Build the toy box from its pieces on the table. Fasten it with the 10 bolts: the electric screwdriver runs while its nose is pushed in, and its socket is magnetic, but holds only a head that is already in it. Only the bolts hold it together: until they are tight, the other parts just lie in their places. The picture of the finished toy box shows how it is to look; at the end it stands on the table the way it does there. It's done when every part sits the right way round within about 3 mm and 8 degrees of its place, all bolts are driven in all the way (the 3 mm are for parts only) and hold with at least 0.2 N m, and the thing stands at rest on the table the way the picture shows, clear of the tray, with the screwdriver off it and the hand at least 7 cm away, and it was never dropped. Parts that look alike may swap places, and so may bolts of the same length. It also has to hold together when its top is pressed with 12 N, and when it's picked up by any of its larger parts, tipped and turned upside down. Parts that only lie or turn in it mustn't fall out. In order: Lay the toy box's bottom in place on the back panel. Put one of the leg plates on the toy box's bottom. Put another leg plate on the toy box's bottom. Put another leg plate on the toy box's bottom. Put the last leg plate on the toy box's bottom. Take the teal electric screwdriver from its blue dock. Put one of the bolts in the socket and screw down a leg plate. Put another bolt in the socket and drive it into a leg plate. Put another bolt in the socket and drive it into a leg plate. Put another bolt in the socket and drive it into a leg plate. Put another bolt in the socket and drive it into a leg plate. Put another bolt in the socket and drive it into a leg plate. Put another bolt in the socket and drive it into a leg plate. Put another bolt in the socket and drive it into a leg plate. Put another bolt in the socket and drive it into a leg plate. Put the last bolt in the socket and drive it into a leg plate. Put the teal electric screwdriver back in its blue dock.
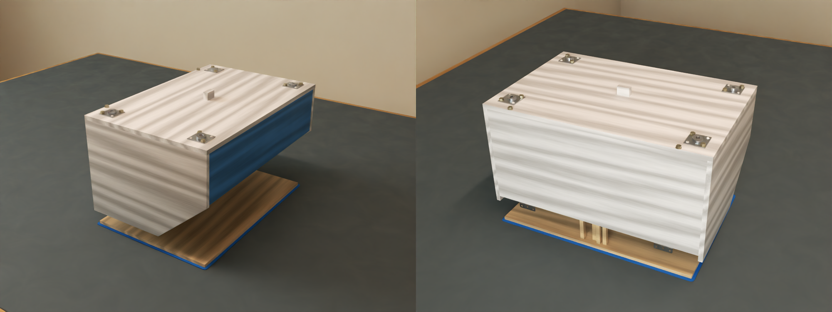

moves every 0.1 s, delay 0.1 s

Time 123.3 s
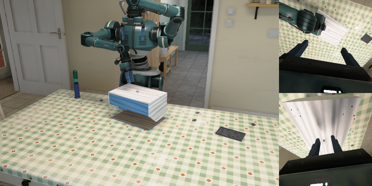C520 R484622639518596479539513591036e408561690 L492553629499600500594501467110e559520653

R465514536498483512500
R466520536499483512500e477496516
R468519533499483512500
R468523534500483512500
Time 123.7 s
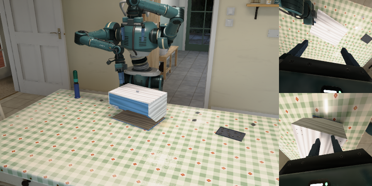C520 R469629655506597478512521597036e398558697 L492553629499600500594501467110e559520653

R468525534501483513500
R468526534502483512500
R467526534502483512500
R467527534502483512500
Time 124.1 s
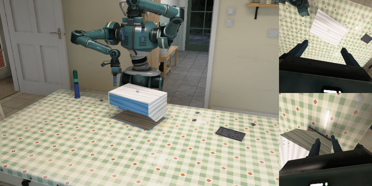C520 R455640669494598480483519597036e391560704 L492553629499600500594501467110e559520653

R468527535503483512500e489503512
R469527534504483512500
R470528533504483511500e489515514
R473528531504485510500e486527520
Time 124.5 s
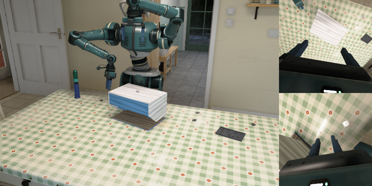C520 R442651684482596480456510589036e386564709 L492553629499600500594501467110e558520653

R475529529504487509500e486532523
R478528523503489508500e489531524
R482528518502491507500e492531524
R487526513502494505500e495528520
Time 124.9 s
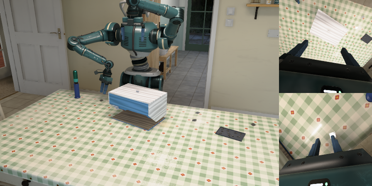C520 R432664695474595481440499580036e381577719 L492553629499600500594501467110e559520653

R492526509501496503500e498525516
R495521504
R498515501
R501509500
